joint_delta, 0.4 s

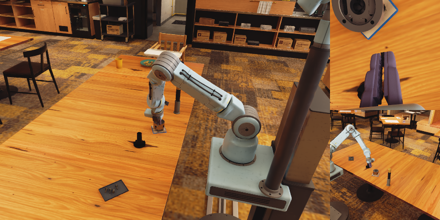R joints -3 56 -36 111 -140 -21 51, 493 -248 100, -4 -33 -94, -99 12 0, 4. Torso joints 585. Base. Camera 219 942 881, 17 -85 -49, -97 -22 4

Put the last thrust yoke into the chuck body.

R386633321421507420662496 B500500500
